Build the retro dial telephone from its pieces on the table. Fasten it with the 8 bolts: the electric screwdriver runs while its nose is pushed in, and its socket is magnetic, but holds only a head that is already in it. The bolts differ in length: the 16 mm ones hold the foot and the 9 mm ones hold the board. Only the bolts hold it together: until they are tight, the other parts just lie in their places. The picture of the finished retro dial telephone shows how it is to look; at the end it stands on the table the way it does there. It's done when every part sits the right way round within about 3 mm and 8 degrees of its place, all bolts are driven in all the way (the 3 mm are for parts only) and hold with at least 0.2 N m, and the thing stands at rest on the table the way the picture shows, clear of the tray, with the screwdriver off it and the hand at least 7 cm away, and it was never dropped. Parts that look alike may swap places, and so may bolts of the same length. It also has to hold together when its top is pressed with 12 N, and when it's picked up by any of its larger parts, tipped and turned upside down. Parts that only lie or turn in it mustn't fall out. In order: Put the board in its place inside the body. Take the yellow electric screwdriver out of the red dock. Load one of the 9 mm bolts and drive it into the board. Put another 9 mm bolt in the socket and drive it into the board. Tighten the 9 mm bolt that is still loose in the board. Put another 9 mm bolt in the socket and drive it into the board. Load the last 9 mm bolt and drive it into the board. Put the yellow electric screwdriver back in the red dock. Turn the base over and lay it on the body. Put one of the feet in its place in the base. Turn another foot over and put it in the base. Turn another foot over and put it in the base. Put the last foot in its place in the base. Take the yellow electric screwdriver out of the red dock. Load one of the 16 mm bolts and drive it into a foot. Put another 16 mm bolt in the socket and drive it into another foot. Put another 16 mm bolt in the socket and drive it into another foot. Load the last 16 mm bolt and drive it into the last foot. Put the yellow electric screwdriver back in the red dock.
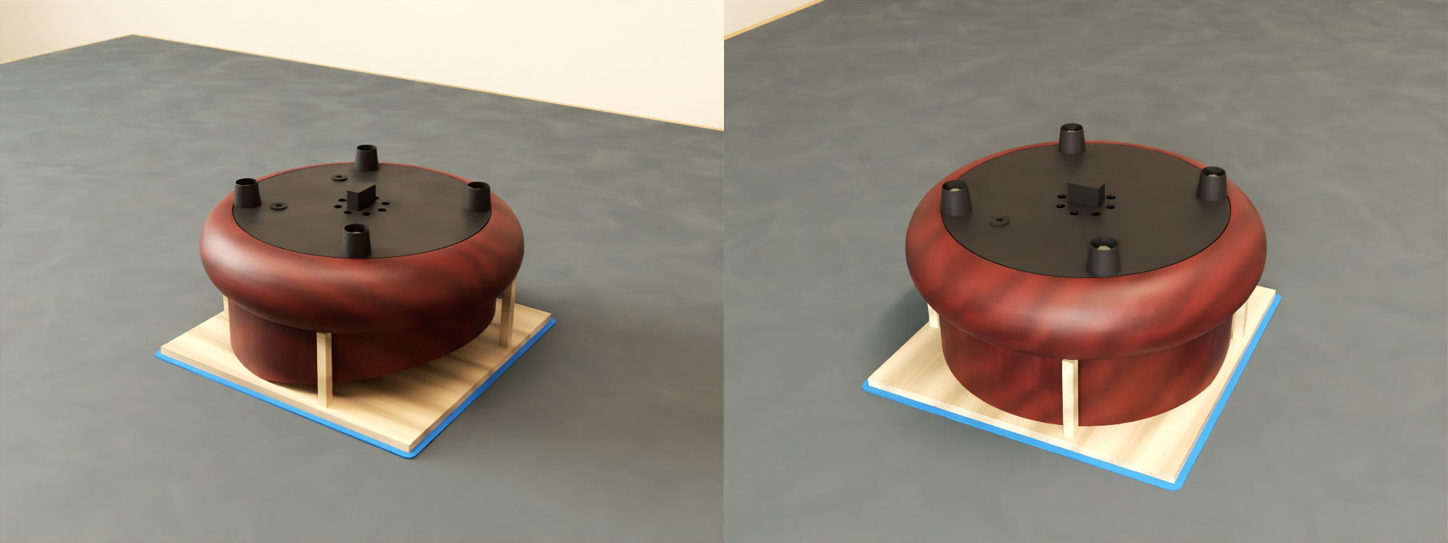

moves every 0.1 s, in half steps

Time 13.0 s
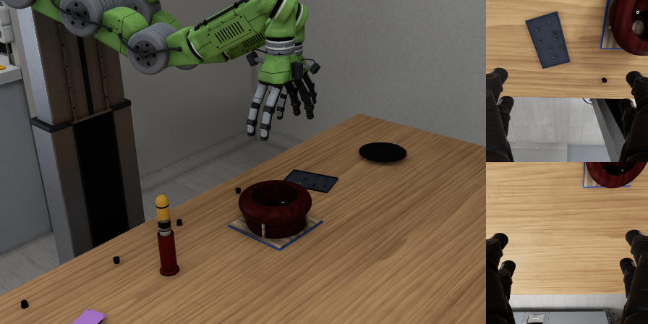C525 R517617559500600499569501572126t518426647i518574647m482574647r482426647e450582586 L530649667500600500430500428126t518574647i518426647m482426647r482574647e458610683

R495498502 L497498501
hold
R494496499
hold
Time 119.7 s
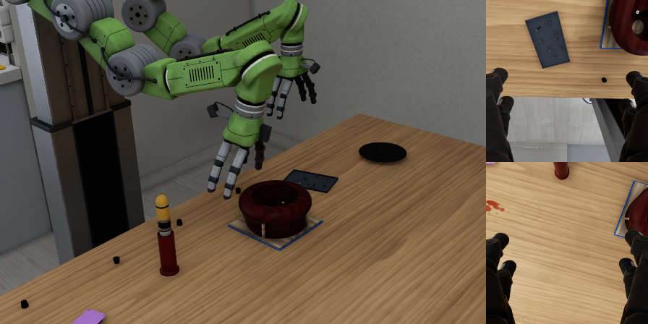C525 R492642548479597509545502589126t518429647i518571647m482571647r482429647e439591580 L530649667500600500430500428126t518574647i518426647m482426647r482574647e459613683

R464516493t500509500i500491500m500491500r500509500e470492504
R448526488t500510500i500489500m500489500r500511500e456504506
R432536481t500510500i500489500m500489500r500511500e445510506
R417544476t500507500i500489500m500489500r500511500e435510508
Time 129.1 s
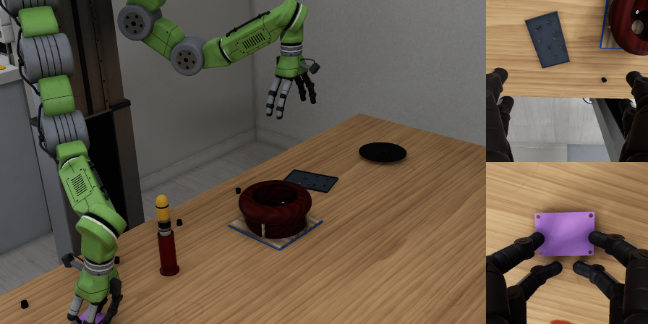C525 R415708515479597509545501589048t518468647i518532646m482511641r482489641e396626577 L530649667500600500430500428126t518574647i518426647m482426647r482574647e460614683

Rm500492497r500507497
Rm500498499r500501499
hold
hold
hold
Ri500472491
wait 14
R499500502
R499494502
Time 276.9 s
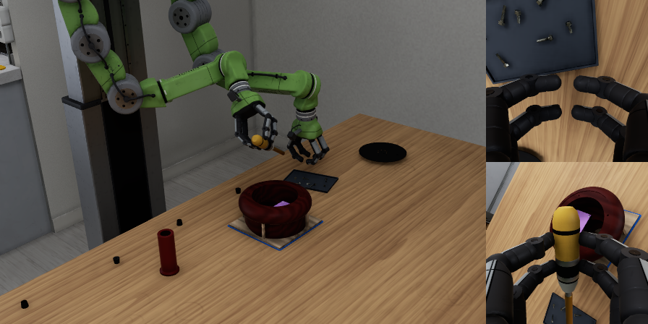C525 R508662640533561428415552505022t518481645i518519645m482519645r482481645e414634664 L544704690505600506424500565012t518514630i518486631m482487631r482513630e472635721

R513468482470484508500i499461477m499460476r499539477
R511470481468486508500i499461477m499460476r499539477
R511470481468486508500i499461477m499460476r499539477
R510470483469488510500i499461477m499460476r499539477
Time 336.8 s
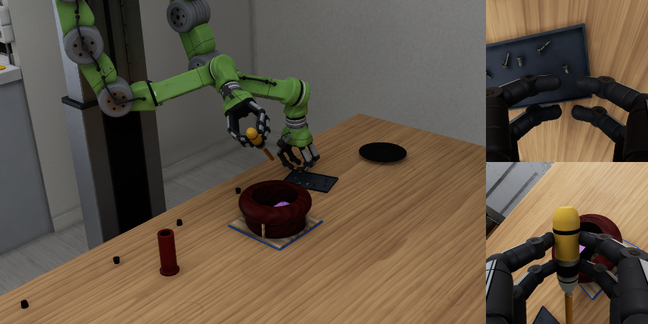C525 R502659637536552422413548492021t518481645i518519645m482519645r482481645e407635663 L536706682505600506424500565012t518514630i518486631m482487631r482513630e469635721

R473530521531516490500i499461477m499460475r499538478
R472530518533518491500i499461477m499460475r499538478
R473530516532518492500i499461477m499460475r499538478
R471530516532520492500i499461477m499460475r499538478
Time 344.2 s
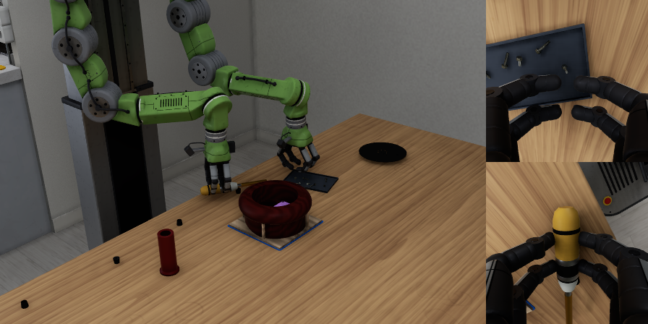C525 R475704653498600498474501597021t519482645i518519645m482519645r482481645e400636657 L536706682505600506424500565012t518514630i518486631m482487631r482513630e469635721

R511498474502498496500i499461477m499460475r499539477
R515502472502498496500i499461477m499460475r499539478
R512508477i499461477m499460475r499539478
R506512487i499461477m499460475r499539477
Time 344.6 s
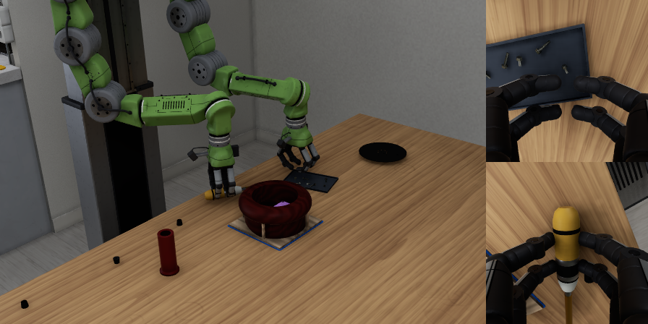C525 R479705648499600500472500596021t519482645i518519645m482519645r482481645e403636656 L536706682505600506424500565012t518514630i518486631m482487631r482513630e469635721

R500512496499500497500t500525488i499464480m499463479r499535481
R497510501t500522490i499468483m499466482r498532484
R497508503t500514495i499479492m499478491r499520492
R497504501t500503499i500496499m500496499r500504499
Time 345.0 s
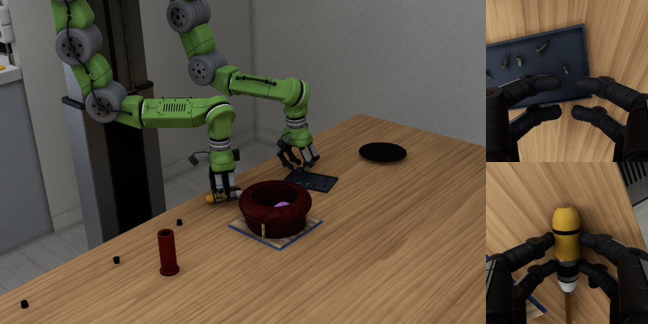C525 R479708647500600499472501596022t519481645i518519645m482519645r482481646e403636656 L536706682505600506424500565012t518514630i518486631m482487631r482513630e469635721

R497502501500500500500t500499500i500501500m500501500r500499500
R497504501t500499500i500501500m500501500
R496506500t500501500i500499500m500499500
R496506500t500500499i500499500m500500499
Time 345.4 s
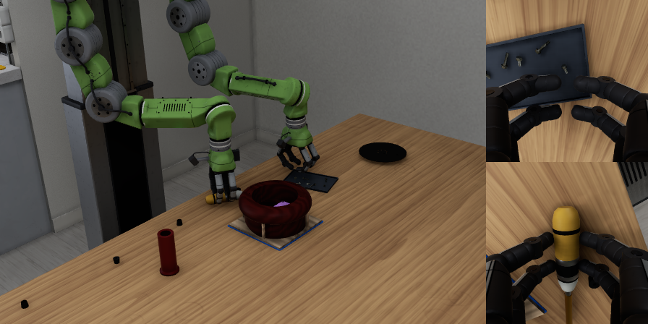C525 R479708647500600499472501596026t519479646i518521645m482521646r482479646e403636656 L536706682505600506424500565012t518514630i518486631m482487631r482513630e469635721

R496506500t500496500i500504500m500504500r500496500
R496508498t500491500i500509500m500509500r500491500
R496506498t500490501i500510501m500510501r500489500
Rt500494501i500507501m500506501r500494501
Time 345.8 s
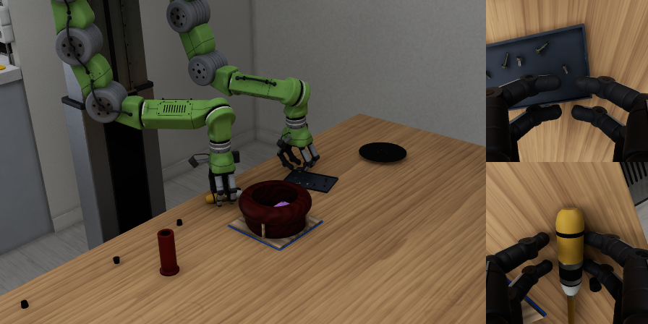C525 R479709647500600499472501596040t519472646i518528646m482528646r482472646e403636656 L536706682505600506424500565012t518514630i518486631m482487631r482513630e469635721

Rt500500501i500501501m500501501r500499501
Rt500504500i500494500m500494500r500507500
Rt500511498i500484497m500485497r500516497
Rt500501500i500499500m500499500r500501500
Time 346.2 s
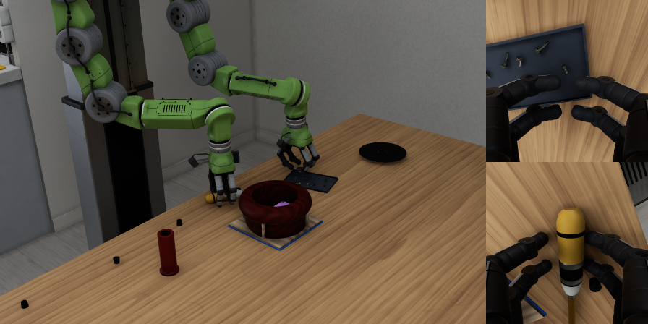C525 R479709647500600499472501596035t519474646i518525646m482525646r482476646e403636656 L536706682505600506424500565012t518514630i518486631m482487631r482513630e469635721

Rt500500501i500501501m500501501r500498501
Rt500497501i500505502
Ri500502501
hold
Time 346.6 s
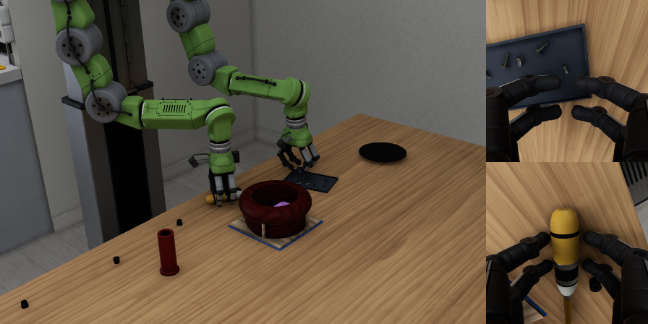C525 R479709647500600499472501596036t519474647i518526647m482526647r482474647e403636656 L536706682505600506424500565012t518514630i518486631m482487631r482513630e469635721

hold
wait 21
R500498500
R502496501
R503496499
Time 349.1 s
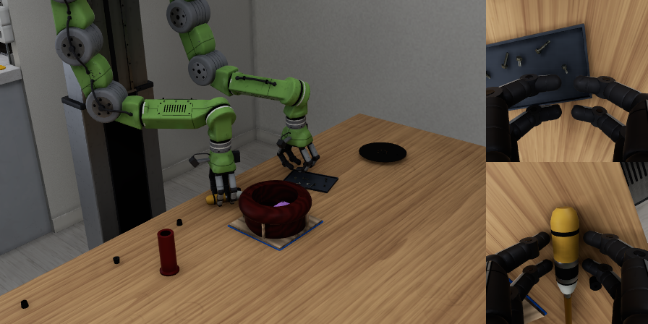C525 R479709647500600499472501596036t519474647i518526647m482526647r482474647e403636656 L536706682505600506424500565012t518514630i518486631m482487631r482513630e469635721

R501496498
hold
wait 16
Rt500503500i500497500m500497500r500502500
Rt500504499i500493498m500493498r500507498
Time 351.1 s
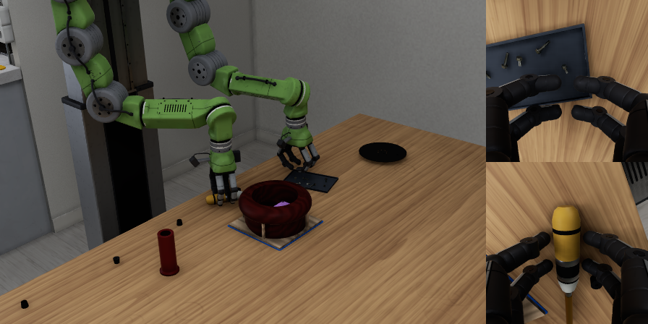C525 R480708647500600499472501596034t519475646i518525647m482525647r482475647e403636656 L536706682505600506424500565012t518514630i518486631m482487631r482513630e469635721

Rt500509498i500485496m500486496r500515496
Rt500513496i500480493m500480493r500521493
Rt500499501i500501501m500502501r500499501
Rt500503499i500494499m500494499r500507498
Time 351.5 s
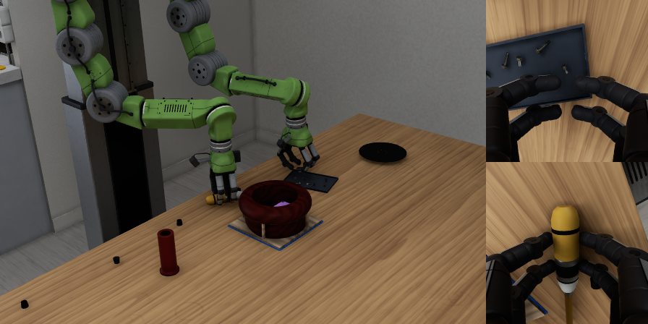C525 R480708647500600499472501596026t519478646i518520646m482521646r482479646e403636656 L536706682505600506424500565012t518514630i518486631m482487631r482513630e469635721

R499498502t500509497i500487496m500486496r500515495
Rt500512496i500483494m500482494r500518494
Rt500510497i500485495m500485495r500516495
Rt500511496i500484494m500484494r500518493
Rt500512496i500482493m500482493r500519493
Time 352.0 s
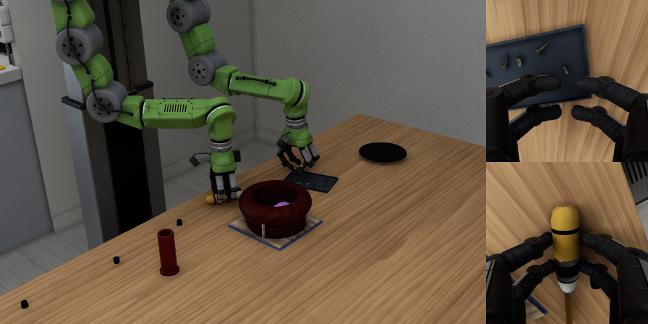C525 R480708647500600499472501596024t519479646i518519646m482520646r482480646e404636656 L536706682505600506424500565012t518514630i518486631m482487631r482513630e469635721

Rr500520492
hold
Rt500512495
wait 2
Rt500512496m500481493
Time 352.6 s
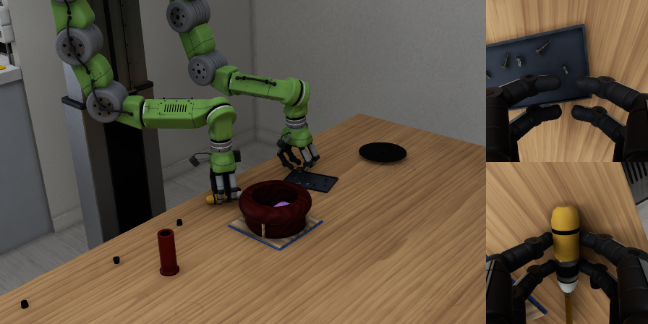C525 R480708647500600499472501596023t519480645i518519646m482520646r482480646e404636656 L536706682505600506424500565012t518514630i518486631m482487631r482513630e469635721

hold
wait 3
Rt500518492i500473487m500473487r500528487
R498498499t500528486i500460476m500460476r500540476
Rr500541476
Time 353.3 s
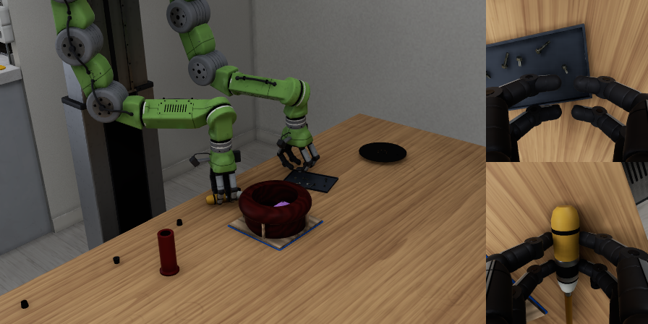C525 R480708647500600499472501596022t519480645i518519645m482519645r482480646e404636656 L536706682505600506424500565012t518514630i518486631m482487631r482513630e469635721

Rt500528485m500460476r500541475
hold
Rt500528486i500460476
Rr500541476
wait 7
R497492501
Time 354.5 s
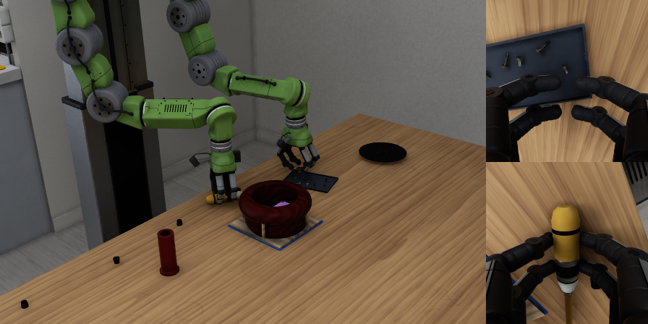C525 R480708647500600499472501596022t519481645i518519645m482519645r482481645e404636656 L536706682505600506424500565012t518514630i518486631m482487631r482513630e469635721

R499484502
R499478502
R497476501
R497480501
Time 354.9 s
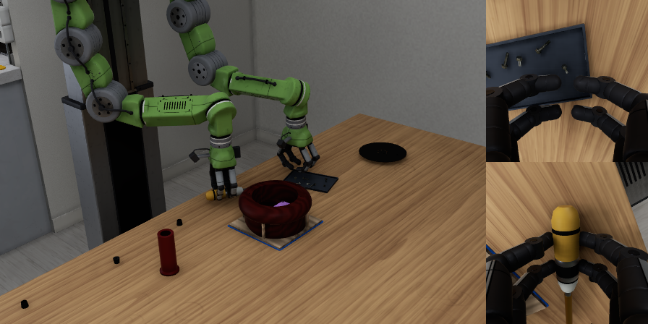C525 R480704647500600499472501596022t519481645i518519645m482519645r482481645e403636656 L536706682505600506424500565012t518514630i518486631m482487631r482513630e469635721

hold
hold
hold
hold
hold
hold
hold
hold
Rt500527487
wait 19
Rm500460475
hold
hold
hold
hold
L497500501
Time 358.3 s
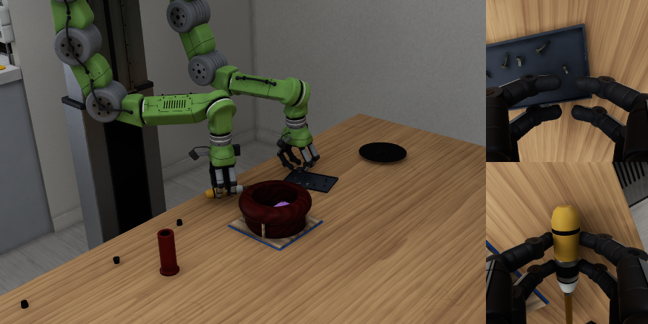C525 R480704647500600499472501596022t519481645i518519645m482519645r482481645e403636656 L536706682505600506424500565012t518514630i518486631m482487631r482513630e469635721

L498508499
L498518499
L500524500500498500500
Rr500541475 L500526500
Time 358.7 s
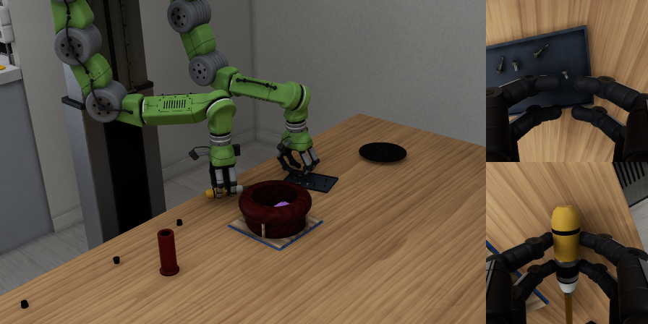C525 R480704647500600499472501596022t519481645i518519645m482519645r482481645e403636656 L536710682505600506424500565012t518514630i518486631m482487631r482513630e470635721

L500518500
L498508499
hold
L497498501t500500501
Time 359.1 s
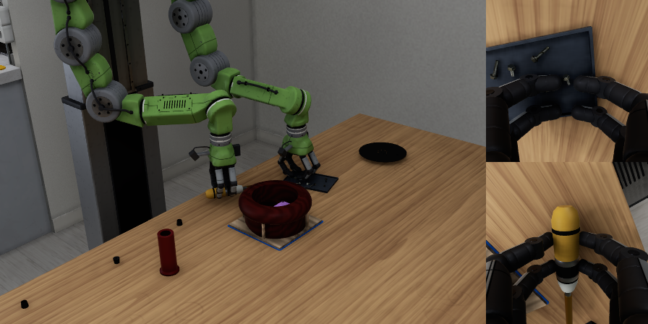C525 R480704647500600499472501596022t519481645i518519645m482519645r482481645e403636656 L536713681505600506424500565011t518514630i518486631m482487631r482513630e470635720

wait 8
L499502502
hold
L497502501
L497504501
Lt500501501
hold
Lt500498499i500503498m500503498r500497498
Lt500497498i500505497m500506497r500495497
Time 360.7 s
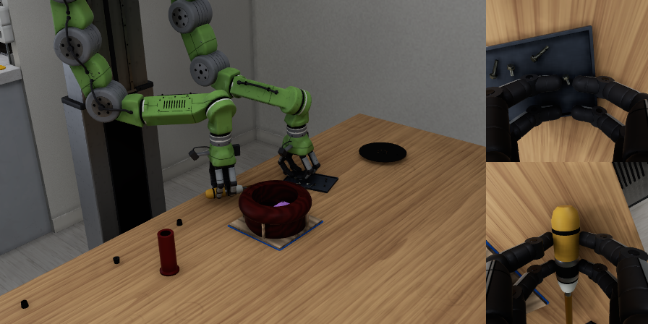C525 R479704647500600499472501596022t519481645i518519645m482519645r482481645e403636656 L536713682505600506424500565009t518512629i518488630m482488630r482512630e471635720

Lt500497499i500505498
hold
L497498501t500499501i500502500m500502500r500498500
Li500502500r500498500
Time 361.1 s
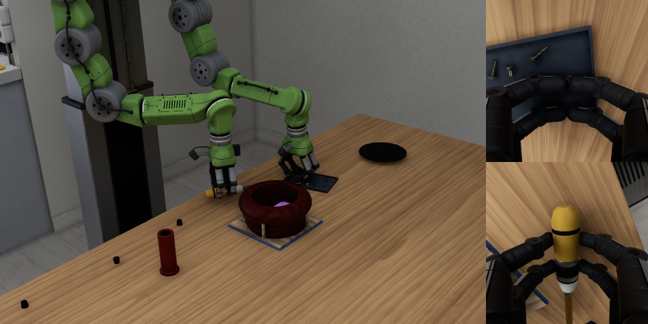C525 R480704647500600499472501596022t519481645i518519645m482519645r482481645e403636656 L536713682505600506424500565002t518509629i518492628m482493628r482508628e470635720

Lt500499500m500501500r500498500
Lt500498500i500502500m500502500r500497500
Li500502500
Li500501500m500501500r500499500
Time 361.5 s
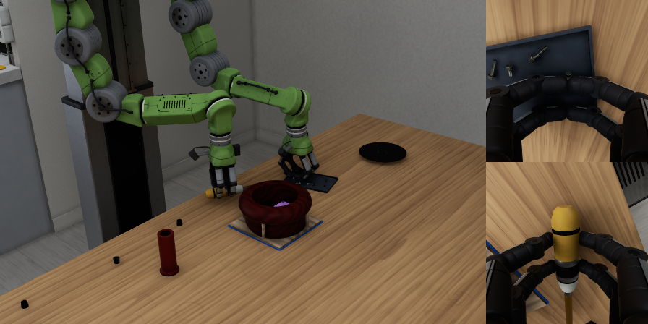C525 R480704647500600499472501596022t519481645i518519645m482519645r482481645e403636656 L536713682505600506424500565000t518508629i518493628m482493629r482507629e470635720

Lt500502502i500497502m500497502r500503502
Li500498502m500498502r500502502
Li500497502m500498502r500503502
Lt500503501i500498501m500498501
Lt500499501i500501501m500502500r500498500
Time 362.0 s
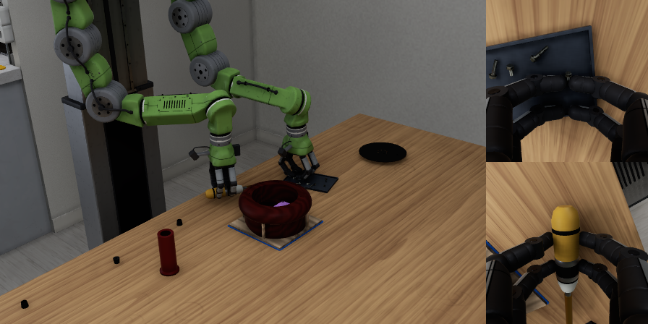C525 R480704647500600499472501596022t519481645i518519645m482519645r482481645e403636656 L536713682505600506424500565002t518509630i518491630m482491631r482509631e470635720

Rt500526488 L497502501t500496501i500504501m500505500r500495500
L500504500
Lt500501500i500501500m500501499r500499499
Lt500498498i500504497m500505496r500495496
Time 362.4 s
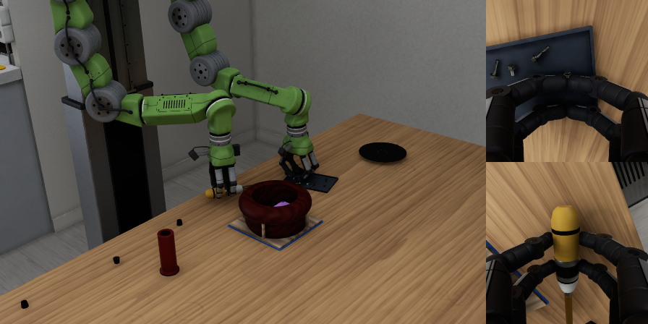C525 R479703647500600499472501596022t519480645i518519645m482519645r482481645e403636656 L537713681505600506424500565000t518507630i518493630m482493631r482507631e471635720

Lt500497497i500506496m500506495r500494495
Lt500496498m500507496r500493496
Lt500495498i500507497m500507496r500493496
L497504503m500508496r500492496
